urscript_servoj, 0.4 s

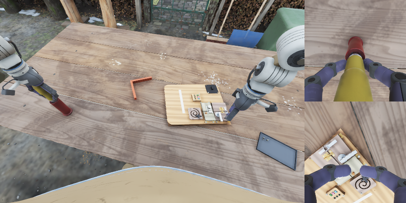R joints 101 49 -113 116 -74 -1 16, 340 -321 117, 0 0 -100, -76 65 0, 12, tips 0 -14 130, 0 14 131. L joints 113 50 -130 86 -68 16 22, 411 443 142, -1 -1 -100, 19 98 -1, 22, tips 0 19 146, 0 -19 146. Torso joints 500. Base. Head 0 57. Camera 92 1 595, 54 0 -84, 0 -100 0
servoj([1.7712, 0.8584, -1.9657, 2.0325, -1.2858, -0.0113, 0.2803]) # right
rq_move(231) # right
set_thumb([0.000, -0.014, 0.130]) # right
set_index([0.000, 0.014, 0.131]) # right
servoj([1.9713, 0.8766, -2.2691, 1.4938, -1.1905, 0.2740, 0.3904]) # left
rq_move(211) # left
set_thumb([0.000, 0.019, 0.146]) # left
set_index([0.000, -0.019, 0.146]) # left
set_torso([0.500])
set_base([0.000, 0.000, 0.0000])
set_head([-0.0012, 0.9943])

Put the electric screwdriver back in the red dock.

servoj([1.7716, 0.8579, -1.9657, 2.0317, -1.2861, -0.0104, 0.2800]) # right
set_thumb([0.000, -0.015, 0.130]) # right
servoj([1.9284, 0.8891, -2.2193, 1.4858, -1.2066, 0.2465, 0.3777]) # left
rq_move(241) # left
set_thumb([0.000, -0.012, 0.130]) # left
set_index([0.000, 0.024, 0.118]) # left
set_base([0.000, 0.000, 0.0001])
